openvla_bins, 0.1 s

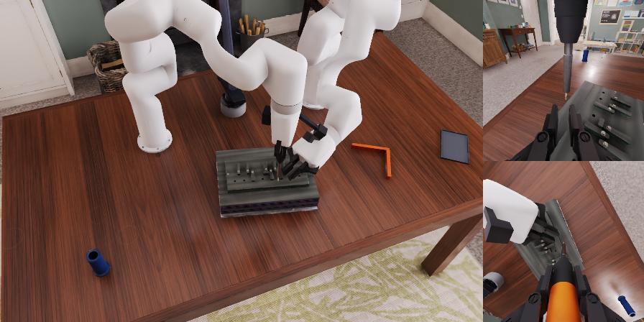R 110 -41 1082, 1 64 77, -30 74 -61, 30. L 152 29 1214, -73 65 -20, -65 -59 48, 16. Camera 1861, 1 -64 -77

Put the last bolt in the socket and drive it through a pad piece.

131 123 135 128 128 128 0 143 122 129 128 128 128 46
